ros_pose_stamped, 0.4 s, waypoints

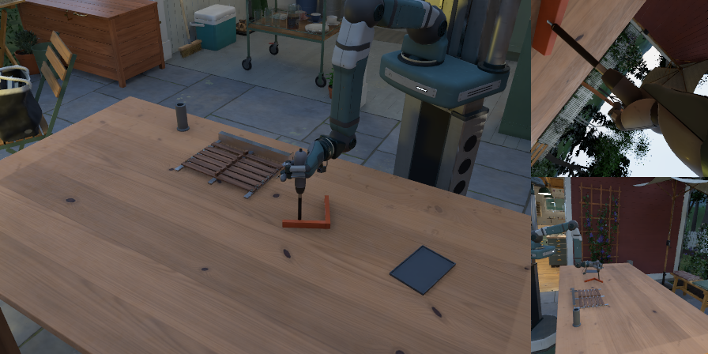R 652 95 175, 91 -42 -4, 42 90 10, 0, tips 35 64 103, 20 38 67, 6 36 69. Base. Camera 1239 1015 880, -43 -71 -55, -85 52 -1
pose: {position: {x: 0.6518, y: 0.0953, z: 0.1755}, orientation: {x: 0.189, y: 0.694, z: -0.113, w: 0.685}}
gripper: {position: 0.0000}
thumb: {thumb_x: 0.0351, thumb_y: 0.0641, thumb_z: 0.1025}
index: {index_x: 0.0203, index_y: 0.0380, index_z: 0.0670}
middle: {middle_x: 0.0056, middle_y: 0.0360, middle_z: 0.0686}
base: {forward: 0.0000, left: 0.0000, turn_left: 0.000}

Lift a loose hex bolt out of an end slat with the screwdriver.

pose: {position: {x: 0.6537, y: 0.0969, z: 0.1764}, orientation: {x: 0.193, y: 0.695, z: -0.111, w: 0.684}}
thumb: {thumb_x: 0.0348, thumb_y: 0.0658, thumb_z: 0.1020}
index: {index_x: 0.0209, index_y: 0.0453, index_z: 0.0574}
middle: {middle_x: 0.0058, middle_y: 0.0438, middle_z: 0.0584}
